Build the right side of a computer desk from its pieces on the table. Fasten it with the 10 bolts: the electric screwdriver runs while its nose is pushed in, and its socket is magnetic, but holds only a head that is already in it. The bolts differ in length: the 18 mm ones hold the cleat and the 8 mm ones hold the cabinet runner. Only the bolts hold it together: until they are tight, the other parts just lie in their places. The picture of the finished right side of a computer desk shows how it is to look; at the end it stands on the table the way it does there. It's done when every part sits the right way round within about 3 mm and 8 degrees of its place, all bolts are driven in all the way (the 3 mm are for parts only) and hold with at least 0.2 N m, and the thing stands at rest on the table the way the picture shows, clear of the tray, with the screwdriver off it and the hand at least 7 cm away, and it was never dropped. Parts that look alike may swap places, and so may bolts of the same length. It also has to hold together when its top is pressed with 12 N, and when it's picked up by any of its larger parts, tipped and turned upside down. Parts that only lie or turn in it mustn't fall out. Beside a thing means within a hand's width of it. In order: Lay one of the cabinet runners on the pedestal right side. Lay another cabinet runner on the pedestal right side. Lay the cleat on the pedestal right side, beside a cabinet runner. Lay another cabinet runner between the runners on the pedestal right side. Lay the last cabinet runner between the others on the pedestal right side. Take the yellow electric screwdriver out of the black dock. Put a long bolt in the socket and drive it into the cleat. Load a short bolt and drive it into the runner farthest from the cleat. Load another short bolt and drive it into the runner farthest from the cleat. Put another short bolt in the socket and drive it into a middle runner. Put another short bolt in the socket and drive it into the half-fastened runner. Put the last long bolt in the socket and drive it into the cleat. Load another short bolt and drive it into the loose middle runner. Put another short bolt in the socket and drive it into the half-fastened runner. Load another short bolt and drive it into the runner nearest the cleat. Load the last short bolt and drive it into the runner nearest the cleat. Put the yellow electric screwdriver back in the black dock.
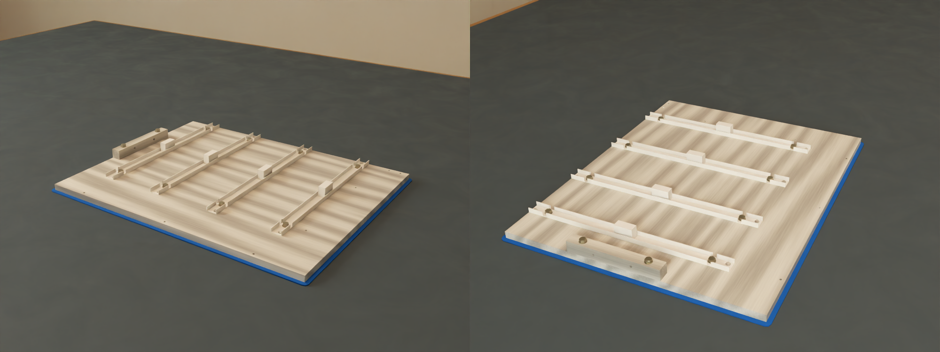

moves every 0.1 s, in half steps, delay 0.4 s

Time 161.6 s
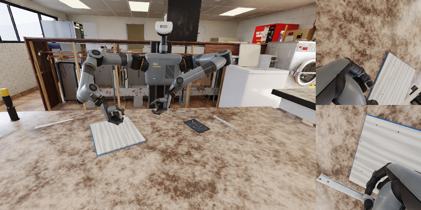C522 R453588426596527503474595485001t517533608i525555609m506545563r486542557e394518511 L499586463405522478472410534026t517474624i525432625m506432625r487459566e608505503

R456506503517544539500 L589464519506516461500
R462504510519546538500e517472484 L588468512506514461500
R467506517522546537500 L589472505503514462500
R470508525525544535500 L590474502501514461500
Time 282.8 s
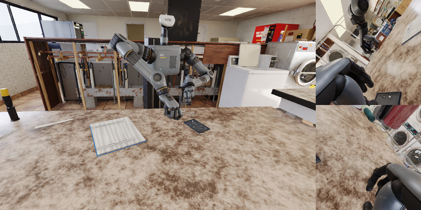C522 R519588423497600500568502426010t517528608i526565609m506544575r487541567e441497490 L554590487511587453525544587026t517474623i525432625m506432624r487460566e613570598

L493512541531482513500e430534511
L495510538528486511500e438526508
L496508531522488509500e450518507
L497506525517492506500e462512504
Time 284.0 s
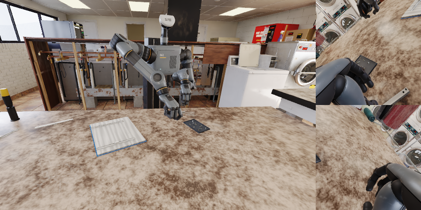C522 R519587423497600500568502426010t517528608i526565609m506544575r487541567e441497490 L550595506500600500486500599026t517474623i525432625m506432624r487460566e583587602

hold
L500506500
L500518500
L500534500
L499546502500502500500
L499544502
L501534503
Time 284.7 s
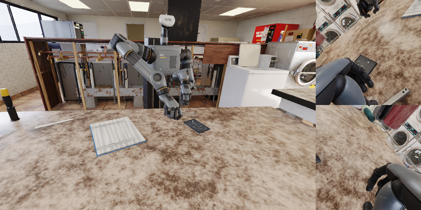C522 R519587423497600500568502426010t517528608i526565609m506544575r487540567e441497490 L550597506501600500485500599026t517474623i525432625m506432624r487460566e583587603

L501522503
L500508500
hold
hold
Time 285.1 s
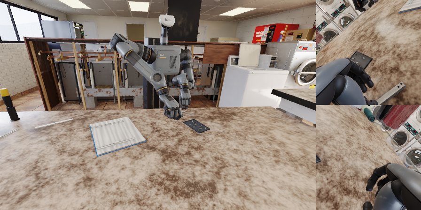C522 R519587423497600500568502426010t517528608i526565609m506544575r487541567e441497490 L550606506501600500486500599026t517474623i525432625m506432624r487460566e583588607

hold
hold
hold
hold
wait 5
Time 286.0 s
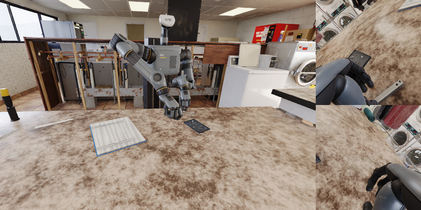C522 R519587423497600500568502426010t517528608i526565609m506544575r487541567e441497490 L550607506501600500486500599026t517474623i525432625m506432624r487460566e583588607

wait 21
L501508503500498500500
L503518504
L505524504
L503526504
L502522501
L501516498
L500510500
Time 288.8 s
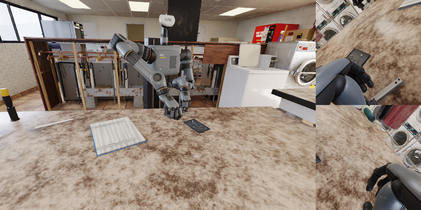C522 R519587423497600500568502426010t517528608i526565609m506544575r487541567e441497490 L550611506501600500485500599026t517474623i525432625m506432624r487460566e583588609

hold
hold
hold
hold
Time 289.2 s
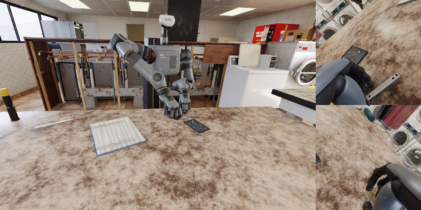C522 R519587423497600500568502426010t517528608i526565609m506544575r487541567e441497490 L551614506501600500485500599026t517474623i525432625m506432624r487460566e583588610

Lt500496500i500505500m500504500
hold
Li499505500m500505500
Lt500497500i499507499m500505500
Li499507499m500505500
Lt500498500i499507499m500505500
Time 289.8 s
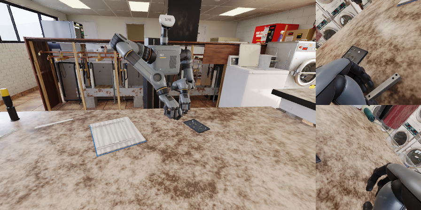C522 R519587423497600500568502426010t517528608i526565609m506544575r487541567e441497490 L551614506501600500485500599023t517472623i525433625m506434624r487460566e583588610

Lt500497501i500505500m500505500
Li500505500m500505500
Lt500499500i500505500m500503500
Lt500497499i500501499m500502499
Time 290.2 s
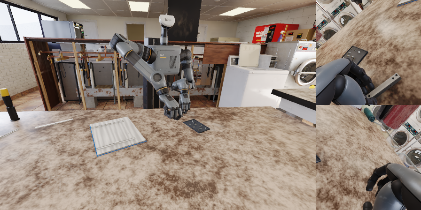C522 R519587423497600500568502426010t517528608i526565609m506544575r487541567e441497490 L550614506500600500485500599012t517469623i525440625m506441624r487460566e583588610

L502502501t501492498i500503499m500503498r500500499
L502500501t501487496i500505498m500505497r500500497
Lt501486496i500506498m500506497
L501498498i499507497m500507497r500500497
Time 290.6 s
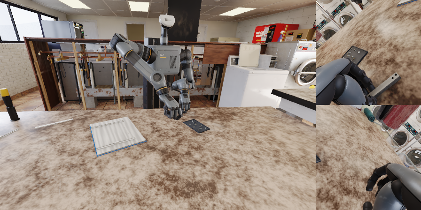C522 R519587423497600500568502426010t517528608i526565609m506544575r487541567e441497490 L550614506500600500485500599008t517468624i524443625m506443625r487460566e583588610

Lr500500497
hold
Lt501487496r500500497
hold
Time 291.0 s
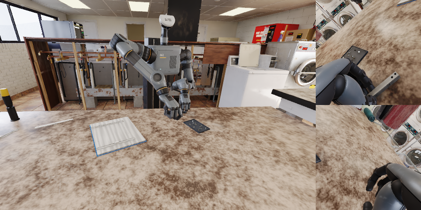C522 R519587423497600500568502426010t517528608i526565609m506544575r487541567e441497490 L551614506501600500485500599006t517466623i524443625m506444624r487460563e583588610

Lr500499497
hold
Lr500499498
Lr500499499
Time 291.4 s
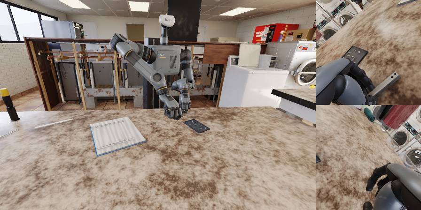C522 R519587423497600500568502426010t517528608i526565609m506544575r487541567e441497490 L551614506501600500485500599006t517466623i524443624m506444624r487460560e583588610

Lr500499499
L500500500500498500500r500499499
hold
hold
hold
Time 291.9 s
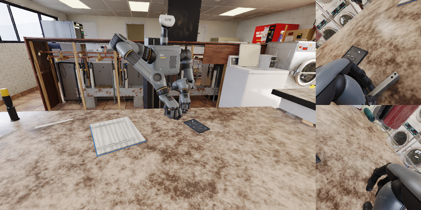C522 R519587423497600500568502426010t517528608i526565609m506544575r487541567e441497490 L551614506501600500485500599006t517466623i524443624m506444624r487458557e583588610

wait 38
Rt500499501i500501502m500500501
Rt500493508i501510510m500501512
Rt499479515i502525516m500515534
Rt500467513i503532512m500537545
Rt501471506i502526503m500557534
Rt501481499m500548514
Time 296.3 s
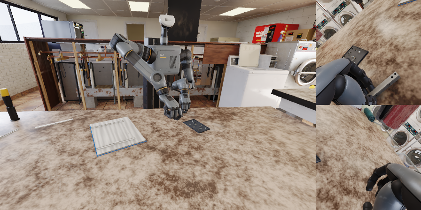C522 R519587423497600500568502426014t517526611i526568613m506543578r487541567e441497490 L551614506501600500485500599006t517466623i524443624m506444624r486457556e583588610

Rt500491498i501506498
Rm500510499
hold
hold
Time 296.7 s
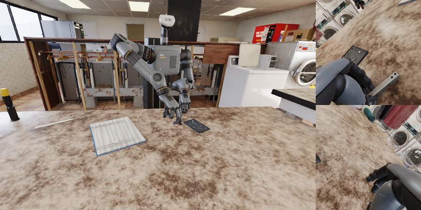C522 R519587423497600500568502426092t517491623i529602625m506597625r487541567e441497490 L551614506501600500485500599006t517466623i524443624m506444624r486457556e583588610

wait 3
Li500506498
hold
hold
Lt502486496
hold
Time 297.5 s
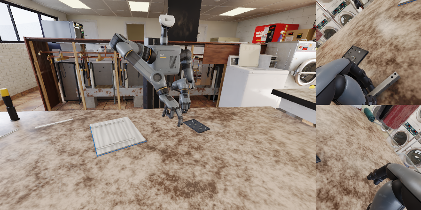C522 R519587423497600500568502426096t517487622i529605624m506607624r487540567e441497490 L551614506501600500485500599006t517466623i524443624m506444624r486457556e583588610

hold
hold
hold
Lt501487496
hold
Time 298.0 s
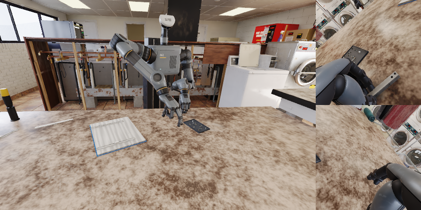C522 R519587423497600500568502426096t517487622i529605624m506607624r487541567e441497490 L551614506501600500485500599006t517466623i524443624m506444624r486457556e583588610

Rt500509502i500496501m500496500 L499496502
R501496503501498498500t500515502i499491501m500491500 L500482500
R505490509502498496500t500516501i499489500m500488500 L498464499
R509486513504496495500t500511500i499491499m500488500 L500446500500502500500
R514484516505494494500t500510499i499491499m500488500 L503434499500506496500
R517480519508494493500t500512500i499489500m500488500 L501428494503516484500
R519476525509492491500t500515500i499487500m500488500 L500430491504526469500
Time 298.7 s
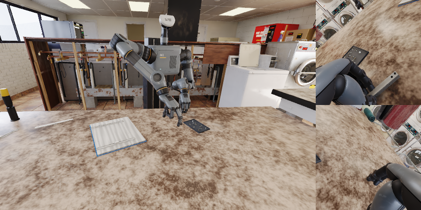C522 R519587423498600500568502427089t517496624i528600626m506602624r487541567e441497490 L551612506501600500485500599006t517466624i524443625m506444624r486457556e583588610

R520472527510490489500t500512500i499488500m500488500 L498444490504534460500
R521472530512490490500t500509500i499488500m500488500 L498460490501536456500
R524470529512490490500t500499500i500496500m500495500 L499470493497538456500
R527470531512490490500t501508498i500495499m500496499r500500499 L501476494495540455500
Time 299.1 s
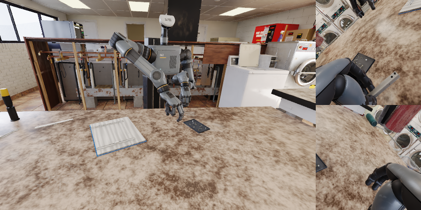C522 R523583428503600505571502430055t517513624i527584625m506585624r487541567e440494491 L551596505509600500493500600006t517466624i524443625m506444624r486457556e585586599

R527470531513490491500t502523494i499489498m500490497r500500497 L503478493492540456500
R527470531513490491500t503535487i499483495m500484494 L503480493487540458500
R525470530512490490500t503530487i499483495m500484494r500500497 L503480495484540459500
R523470531513490491500t498482505i501507502m500505503r500500503 L503480495480538459500e555464498
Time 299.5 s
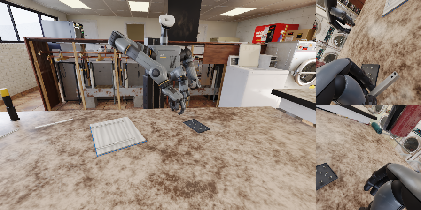C522 R528577435510598514577501436034t517522624i526572625m506573624r487540567e439493492 L552588503541591493521498598006t517466624i524443625m506444624r486457556e593580589

R523468531513490491500t498475509 L504480495476538462500
R525470530513490491500 L507482495475540464500
R525470530513490491500 L507482495472540466500m500506498
R525470530513490491500e508498497 L507480495469538467500
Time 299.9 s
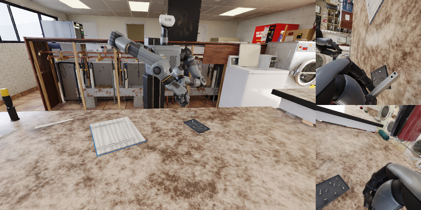C522 R534570442516596524581501442000t519551615i525559622m506557619r487541563e438493492 L553582501563571468549496587006t517466624i524443625m506444624r486457556e604573587

R525470530513490491500 L507480495467538471500m500506497
R526472533515490492500 L510480494464540474500
R525474535514490494500 L512482494463540475500e548450548
R525472535514490494500 L512482493461540479500
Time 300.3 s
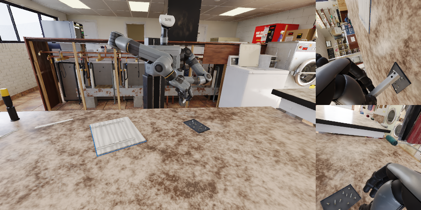C522 R539564448520592533585501448025t517527623i525568624m506568624r487541567e438494492 L554578499566547441569495572006t517466623i524443625m506444625r486457556e614567591

R525470532512490493500 L514480489458540482500e529460541
R524472529512490493500 L517482488457540484500e531444513
R522478528514492494500 L516484486458540486500e533426478
R522484528513492495500 L517484484458540491500
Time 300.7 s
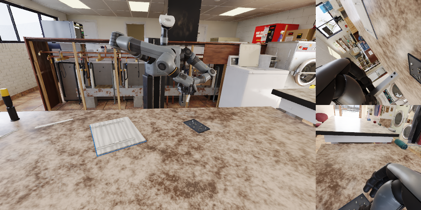C522 R545557457522586546589501455026t517526624i525568624m506568624r487541567e441494491 L556572497548510413588494547006t517466623i524443625m506444625r486457556e626555602

R520490527511492496500 L515482483456540494500
R518498527509494495500 L512480484454540498500
R514510527 L510476485454542502500
R511518523 L509476482455542505500
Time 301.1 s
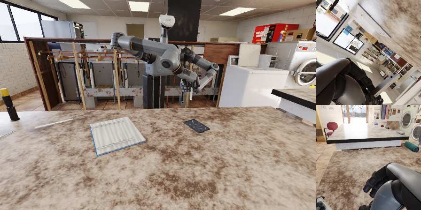C522 R550551464523580555592500462026t517526624i525568624m506568624r487541567e443495489 L558567494519475405597494522006t517466623i524443625m506444625r486457556e633541601

R509518518 L509476482456540508500
R506518516 L507480486462536510500
R502514510 L503486490471526508500
R501510507 L501490494481516506500
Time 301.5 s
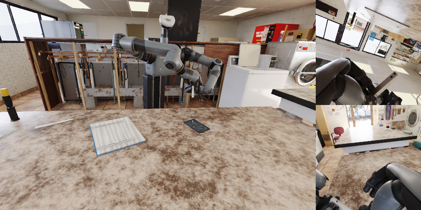C522 R554551469522577560594500465026t517526624i525568624m506568624r487541567e444496489 L560562492494448415600495497006t517466623i524443625m506444625r486457556e633536592

R500504504 L499494497491508505500
L500496500
R500500500 L500498500t500487496
hold
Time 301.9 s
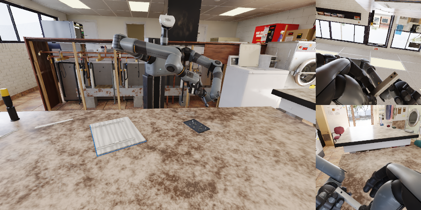C522 R555555473523577560594500465026t517526624i525568624m506568624r487541567e444497488 L561558489477425438596495471006t517466623i524443625m506444625r486457556e626540578

hold
Lt501487496
hold
hold
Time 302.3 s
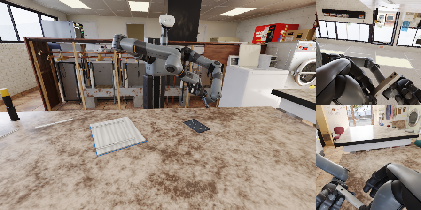C522 R555555473523577560594500465026t517526624i525568624m506568624r487541567e444497488 L561557489477423440595496469006t517466623i524443624m506444625r486457556e626540577

hold
hold
hold
hold
hold
Lt502487496
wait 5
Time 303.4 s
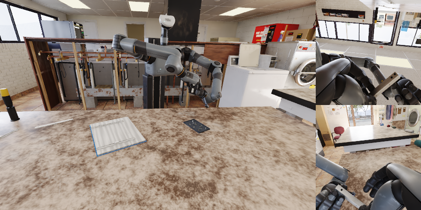C522 R555555473523577560594500465026t517526624i525568624m506568624r487541567e444497488 L561557489477423440595496469006t517466623i524443625m506444625r486457556e626540577

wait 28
R502504505502498501500e505496498
R505512509504498502500
R507518512
R506520514504500502500
R505518513
R504514511
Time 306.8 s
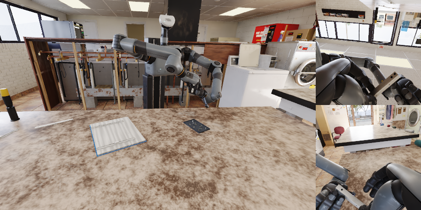C522 R555556474522576561594501466026t517526624i525568624m506568624r487541567e445497488 L561557489477423440595496469006t517466623i524443625m506444625r486457556e626540577

R501508507
R501504503
hold
hold
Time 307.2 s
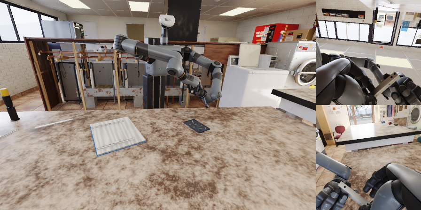C522 R557560476521575563594502466026t517526624i525568624m506568624r487541567e446498487 L561557489477423440595496469006t517466623i524443625m506444625r486457556e626540577

hold
hold
hold
hold
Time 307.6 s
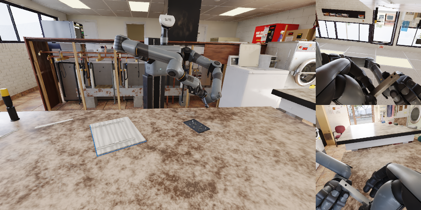C522 R557561477521575562594502466026t517526624i525568624m506568624r487541567e447498487 L561557489477423440595496469006t517466623i524443625m506444625r486457556e626540577

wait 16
Rt500502500
Rt500506500i500496500m500496500
hold
Rt500505500m500496500
Rt500504500i500496500m500496500
Rt500504500m500496500
Rt500499500i500496500m500496500
Rt500499500i500496500m500496500
Ri500496500m500495500
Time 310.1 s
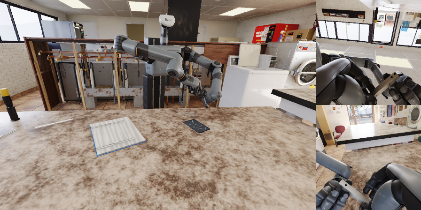C522 R557561477521575562594502466016t517532624i525564624m506564624r487541567e447498487 L561557489477423440595496469006t517466623i524443624m506444625r486457556e626540577

Ri500496500m500495500
Ri500496500m500495500
Ri500496500m500501500
Ri500495500
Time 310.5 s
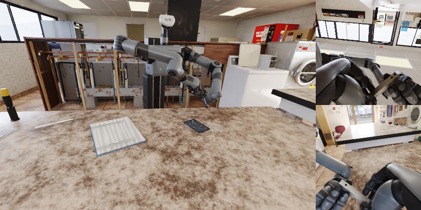C522 R557561477521575562594502466012t517532624i525560624m506559624r487541567e447498487 L561557489477423440595496469006t517466623i524443624m506444625r486457556e626540577

Rt501506499i500499500m500497499
Rt501511497i500497498m500494498r500500498
Rt502516495i500495497m500492497r500500497
Ri500494497r500500497
